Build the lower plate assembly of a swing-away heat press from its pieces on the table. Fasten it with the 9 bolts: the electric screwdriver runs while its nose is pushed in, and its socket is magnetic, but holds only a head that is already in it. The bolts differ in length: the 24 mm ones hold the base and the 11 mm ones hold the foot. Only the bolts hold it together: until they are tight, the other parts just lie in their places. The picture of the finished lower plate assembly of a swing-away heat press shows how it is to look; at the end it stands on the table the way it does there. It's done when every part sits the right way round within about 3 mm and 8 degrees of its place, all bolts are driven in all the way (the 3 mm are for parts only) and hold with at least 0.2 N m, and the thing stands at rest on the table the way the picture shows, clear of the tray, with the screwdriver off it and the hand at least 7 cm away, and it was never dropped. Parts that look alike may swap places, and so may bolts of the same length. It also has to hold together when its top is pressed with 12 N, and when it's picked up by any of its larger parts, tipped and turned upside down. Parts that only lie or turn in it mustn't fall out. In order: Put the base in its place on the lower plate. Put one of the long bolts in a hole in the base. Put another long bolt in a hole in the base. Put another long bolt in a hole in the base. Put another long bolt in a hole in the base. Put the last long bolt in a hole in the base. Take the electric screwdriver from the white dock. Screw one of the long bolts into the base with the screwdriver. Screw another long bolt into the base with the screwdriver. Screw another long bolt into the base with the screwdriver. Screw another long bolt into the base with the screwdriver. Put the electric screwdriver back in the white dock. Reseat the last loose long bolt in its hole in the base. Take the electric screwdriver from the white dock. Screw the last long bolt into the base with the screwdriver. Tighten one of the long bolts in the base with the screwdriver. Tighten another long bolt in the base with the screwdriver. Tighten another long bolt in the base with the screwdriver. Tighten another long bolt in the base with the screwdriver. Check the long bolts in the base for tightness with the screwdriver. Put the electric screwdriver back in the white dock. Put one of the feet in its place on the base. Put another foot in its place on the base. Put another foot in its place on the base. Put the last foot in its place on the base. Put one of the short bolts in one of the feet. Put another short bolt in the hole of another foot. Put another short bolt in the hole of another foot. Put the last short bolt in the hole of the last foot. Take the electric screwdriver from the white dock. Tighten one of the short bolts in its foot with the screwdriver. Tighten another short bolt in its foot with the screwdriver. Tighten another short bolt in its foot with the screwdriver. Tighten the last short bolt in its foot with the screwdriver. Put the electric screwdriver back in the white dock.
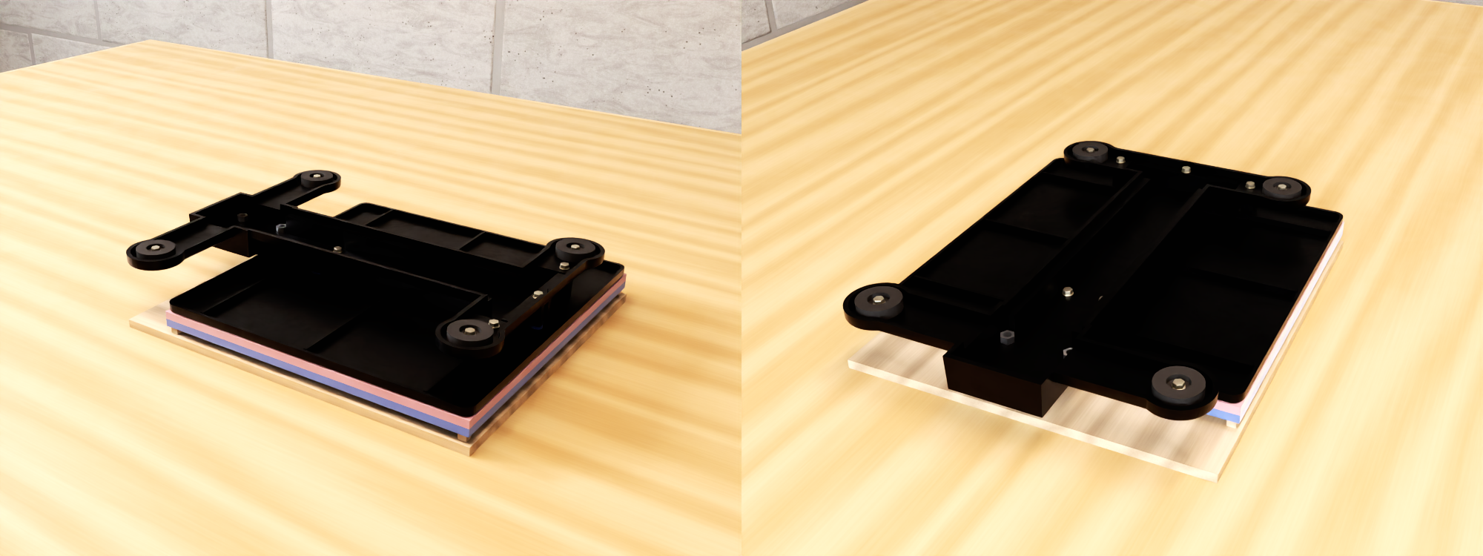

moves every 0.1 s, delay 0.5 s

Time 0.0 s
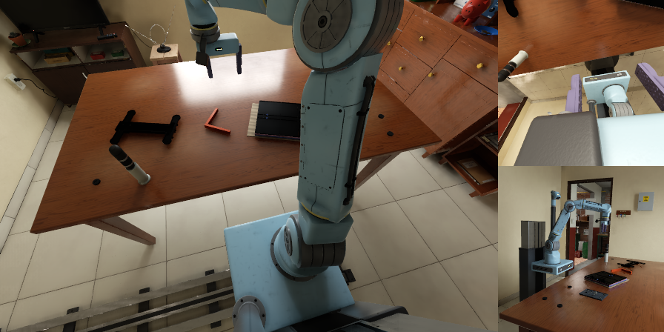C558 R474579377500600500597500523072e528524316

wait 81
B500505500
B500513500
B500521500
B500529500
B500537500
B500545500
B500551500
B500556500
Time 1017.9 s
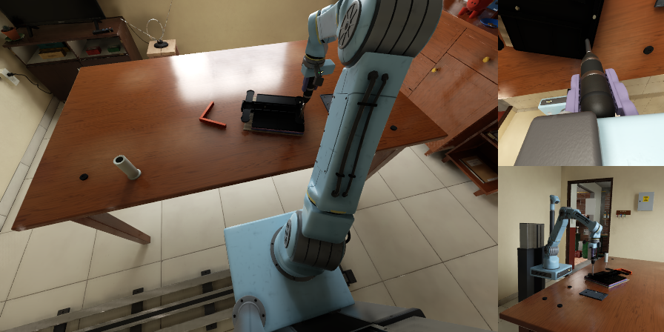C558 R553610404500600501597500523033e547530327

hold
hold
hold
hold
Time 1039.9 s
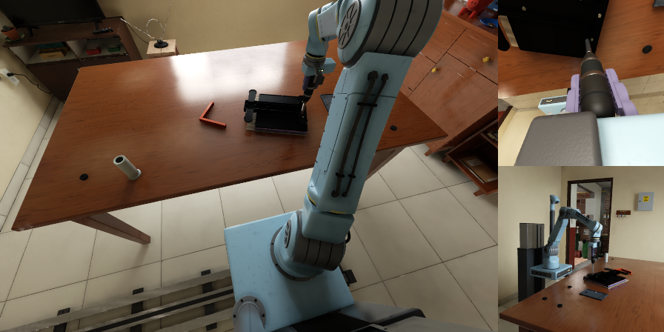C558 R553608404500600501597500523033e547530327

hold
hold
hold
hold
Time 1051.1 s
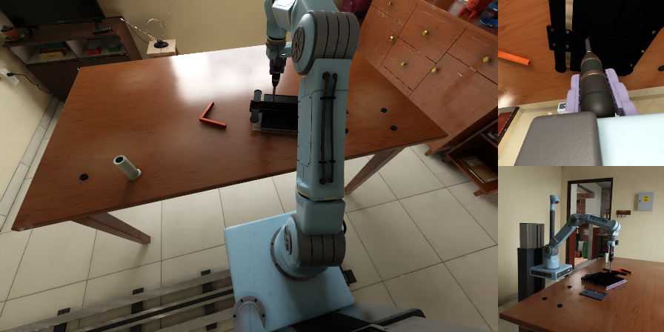C558 R523606424500600500597500523033e534543344

hold
hold
hold
hold
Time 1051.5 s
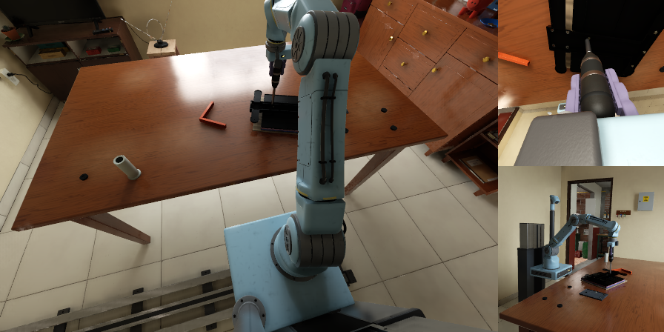C558 R523607424500600501597500523033e534543344

hold
hold
hold
hold
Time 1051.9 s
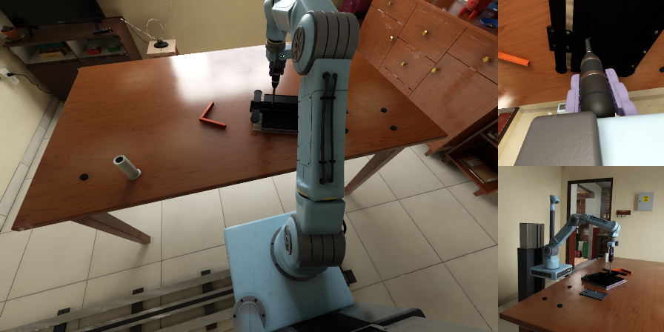C558 R523607424500600501597500523033e534543344

hold
hold
hold
hold
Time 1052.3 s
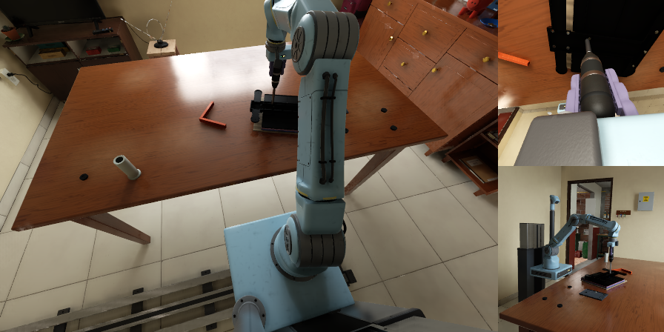C558 R523607424500600501597500523033e534543344

hold
hold
hold
hold
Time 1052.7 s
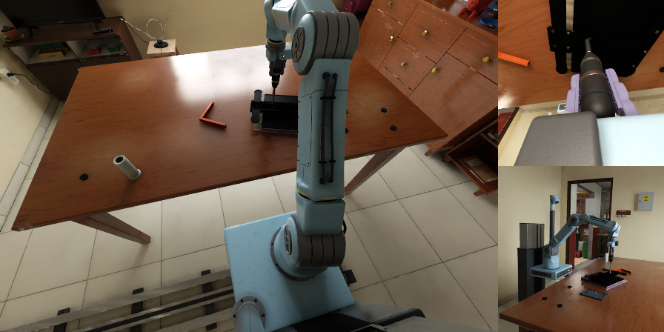C558 R523607424500600501597500523033e534543344

hold
hold
hold
hold
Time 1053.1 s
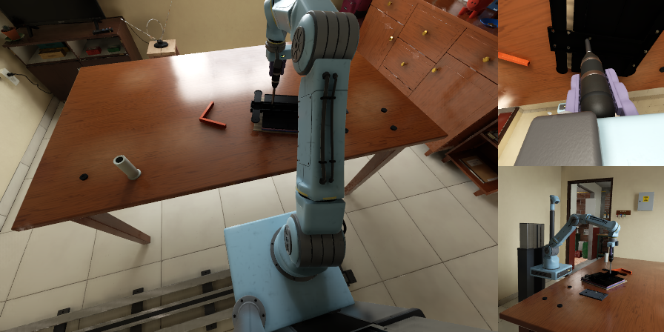C558 R523607424500600501597500523033e534543344

hold
R502499500
R504499500
R505501500
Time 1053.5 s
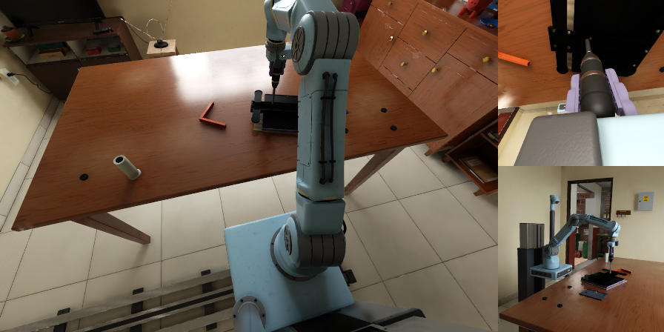C558 R523607424500600501597500523033e534543344

R505504500
R503506500
R502505500
R500503500
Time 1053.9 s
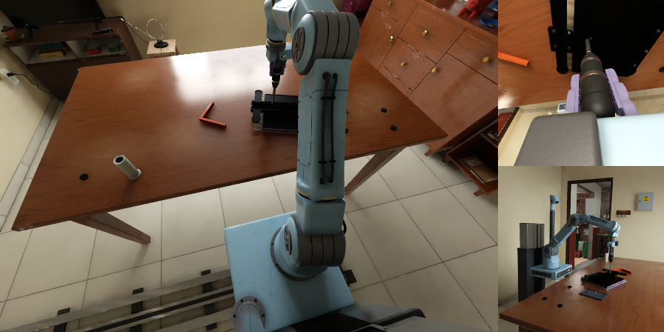C558 R524607424500600501597500523033e534543344

R500501500
R500500500
hold
hold
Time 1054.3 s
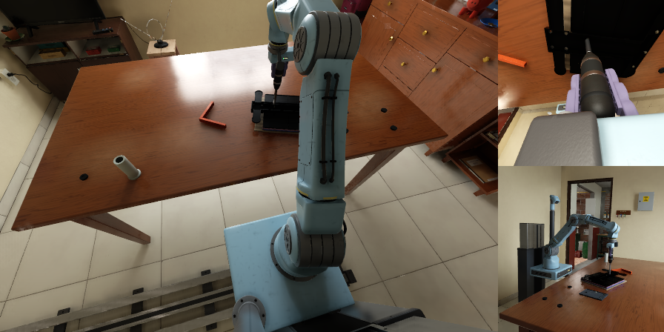C558 R525610424500600501597500523033e535543344

hold
hold
hold
hold
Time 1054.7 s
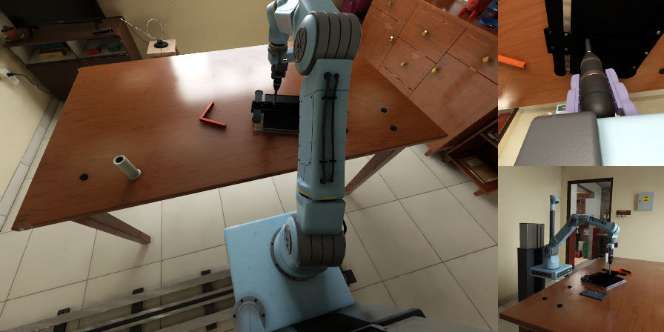C558 R525610424500600501597500523033e535544344

hold
hold
hold
hold
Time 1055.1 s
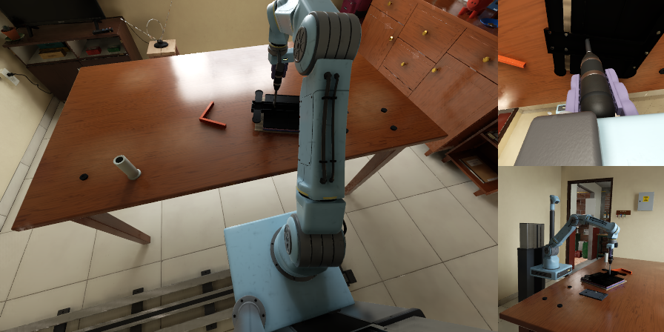C558 R525610424500600501597500523033e535544344

hold
hold
R500501500
R501503501
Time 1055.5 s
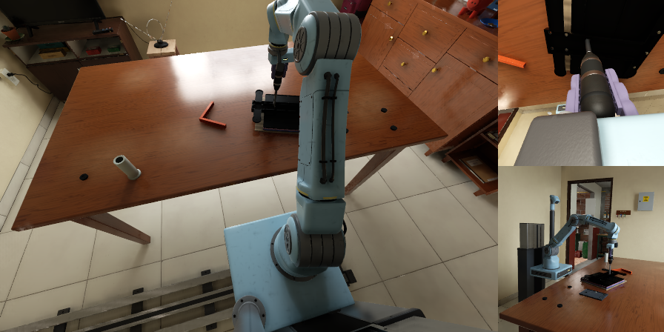C558 R525610424500600501597500523033e535544344

R501505501
R501505501
R501506500500500500500
hold
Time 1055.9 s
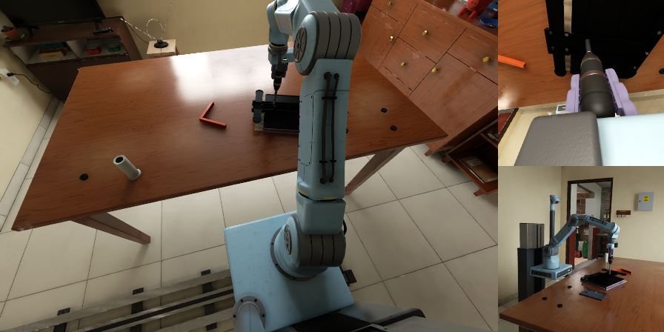C558 R525610424500600501597500523033e535544344

hold
R500504500
R500505500
R500505500
